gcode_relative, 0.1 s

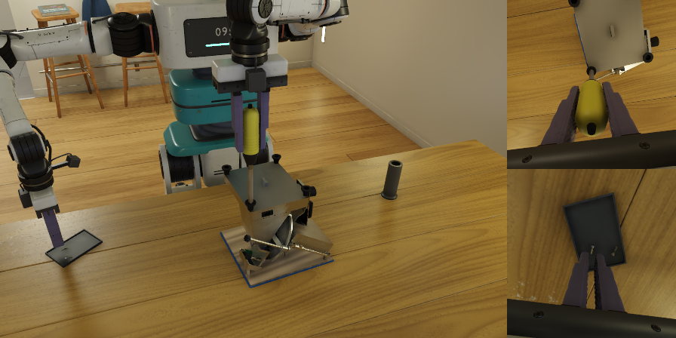R 324 -482 42, 0 0 -100, 97 24 0, 9. L 523 -44 349, 1 0 -100, -1 100 0, 34. Base. Camera 1229 -258 753, -81 25 -53, 30 96 0

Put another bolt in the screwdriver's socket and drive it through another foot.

T1 G91 G1 X0.0 Y0.0 Z0.0 A0.0 B0.0 C0.0 S9.7
T2 G91 G1 X0.2 Y-0.2 Z-1.0 A0.0 B0.0 C0.0 S23.8
